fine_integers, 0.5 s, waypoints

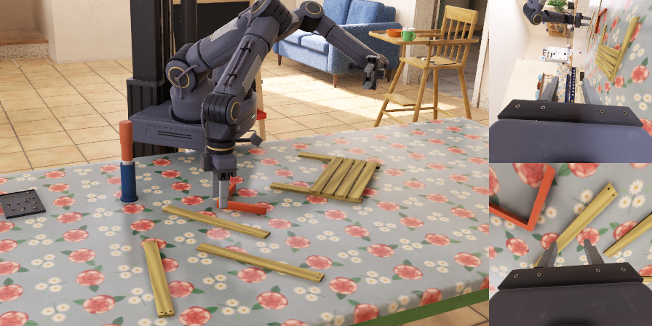R 301 -556 832, -1 0 -100, 62 -78 0, 52. L 521 225 981, 0 -100 0, -1 0 -100, 46. Base. Camera 802 -1833 1446, -30 88 -36, 94 33 2
30082,-55628,83190,29659,10298,-132,5194,52147,22544,98112,85,-22234,22135,4594,0,0,0

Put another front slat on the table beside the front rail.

33692,-56109,82014,31381,-49,-122,5194,52146,22538,98107,70,-22216,22147,4594,0,0,0
